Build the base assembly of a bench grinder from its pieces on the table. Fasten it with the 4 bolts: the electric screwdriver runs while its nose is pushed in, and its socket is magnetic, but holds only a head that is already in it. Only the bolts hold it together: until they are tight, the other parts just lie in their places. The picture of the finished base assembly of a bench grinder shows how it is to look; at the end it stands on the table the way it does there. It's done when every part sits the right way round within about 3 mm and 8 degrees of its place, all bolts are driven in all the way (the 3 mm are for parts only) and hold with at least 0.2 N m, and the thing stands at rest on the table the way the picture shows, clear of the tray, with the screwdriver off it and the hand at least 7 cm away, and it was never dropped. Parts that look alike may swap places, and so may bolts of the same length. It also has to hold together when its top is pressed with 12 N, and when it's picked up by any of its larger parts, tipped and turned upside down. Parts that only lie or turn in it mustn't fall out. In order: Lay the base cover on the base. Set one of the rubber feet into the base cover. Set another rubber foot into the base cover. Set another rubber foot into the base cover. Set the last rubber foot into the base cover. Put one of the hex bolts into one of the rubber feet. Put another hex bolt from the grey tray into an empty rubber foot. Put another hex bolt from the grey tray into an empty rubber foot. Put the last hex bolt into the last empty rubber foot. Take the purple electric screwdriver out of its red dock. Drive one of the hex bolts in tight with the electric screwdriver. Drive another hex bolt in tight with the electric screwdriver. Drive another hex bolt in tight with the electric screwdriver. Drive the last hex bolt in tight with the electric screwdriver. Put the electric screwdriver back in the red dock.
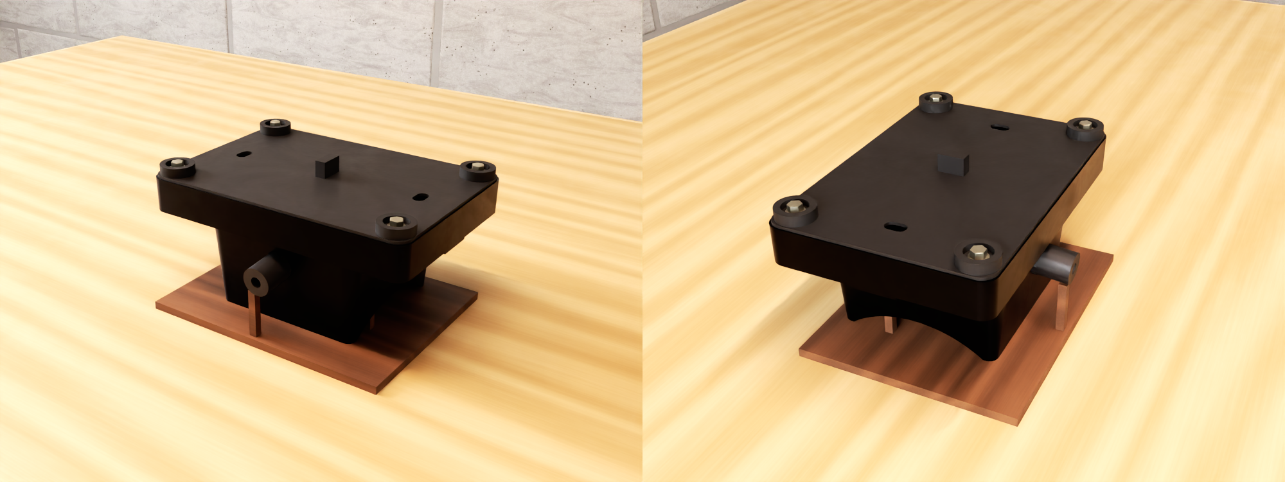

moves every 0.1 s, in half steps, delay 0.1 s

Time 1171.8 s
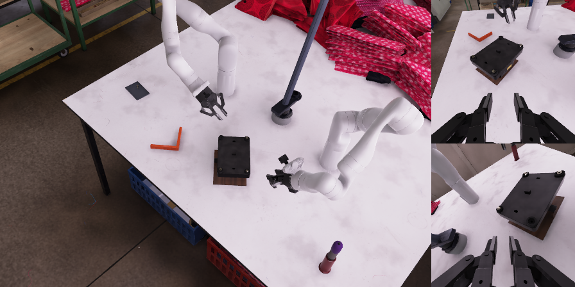C552 R518852574567560456427543448021e452746660 L569844489457567560581500559037e654740475

R455494534531520491500
R454496535532518489500
R455496534531518486500
R457498535530520484500
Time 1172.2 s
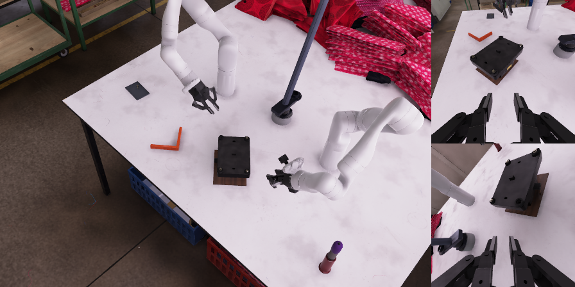C552 R509851582564566461424558471021e463736661 L569844489457567560581500559037e654740475

R457500535530520484500
R454500535528520483500
R455502534520524490500
R453504533512530499500
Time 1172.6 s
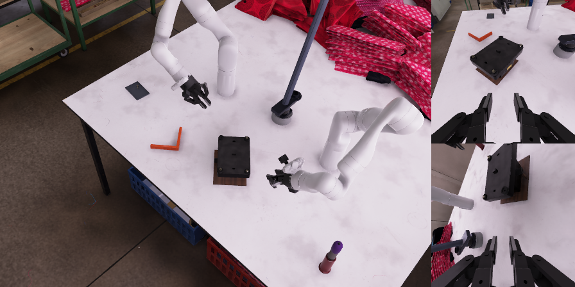C552 R500850589566566465428570496021e466735661 L569844489457567560581500559037e654740475

R454504531508534506500
R454504531506536510500
R456506532506536512500
R455506534506538512500
